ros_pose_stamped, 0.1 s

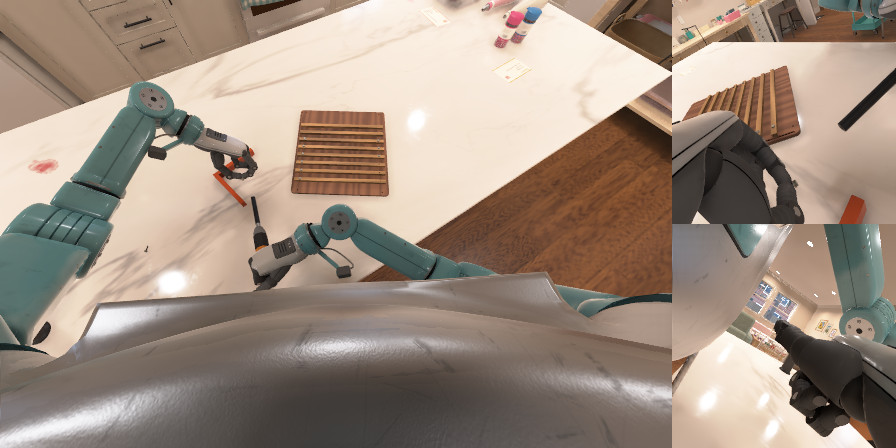R 208 154 56, -34 50 -80, -15 81 57, 0, tips 65 95 79, 22 38 60, 5 36 57. L 482 213 50, -30 -6 -95, -18 98 -1, 0, tips 18 -40 106, 19 -52 108, 6 -45 63. Base. Head -4 68. Camera 136 -4 549, 37 -3 -93, -7 -100 0
right_pose: {position: {x: 0.2083, y: 0.1539, z: 0.0558}, orientation: {x: 0.121, y: -0.940, z: -0.284, w: 0.143}}
right_gripper: {position: 0.0000}
right_thumb: {thumb_x: 0.0648, thumb_y: 0.0951, thumb_z: 0.0794}
right_index: {index_x: 0.0224, index_y: 0.0382, index_z: 0.0595}
right_middle: {middle_x: 0.0049, middle_y: 0.0356, middle_z: 0.0569}
left_pose: {position: {x: 0.4816, y: 0.2132, z: 0.0503}, orientation: {x: 0.086, y: -0.984, z: 0.019, w: 0.152}}
left_gripper: {position: 0.0000}
left_thumb: {thumb_x: 0.0177, thumb_y: -0.0397, thumb_z: 0.1061}
left_index: {index_x: 0.0191, index_y: -0.0520, index_z: 0.1080}
left_middle: {middle_x: 0.0060, middle_y: -0.0451, middle_z: 0.0633}
base: {forward: 0.0000, left: 0.0000, turn_left: 0.000}
head: {pan: -0.068, tilt: 1.186}

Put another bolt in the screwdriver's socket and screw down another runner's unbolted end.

right_pose: {position: {x: 0.2085, y: 0.1538, z: 0.0563}, orientation: {x: 0.122, y: -0.941, z: -0.284, w: 0.141}}
right_thumb: {thumb_x: 0.0635, thumb_y: 0.0959, thumb_z: 0.0790}
right_index: {index_x: 0.0227, index_y: 0.0399, index_z: 0.0587}
right_middle: {middle_x: 0.0050, middle_y: 0.0390, middle_z: 0.0550}
left_pose: {position: {x: 0.4889, y: 0.2033, z: 0.0520}, orientation: {x: 0.112, y: -0.980, z: 0.021, w: 0.166}}
left_thumb: {thumb_x: 0.0186, thumb_y: -0.0446, thumb_z: 0.1038}
left_index: {index_x: 0.0202, index_y: -0.0478, index_z: 0.1056}
left_middle: {middle_x: 0.0060, middle_y: -0.0450, middle_z: 0.0641}
base: {forward: -0.0001, left: 0.0002, turn_left: 0.000}
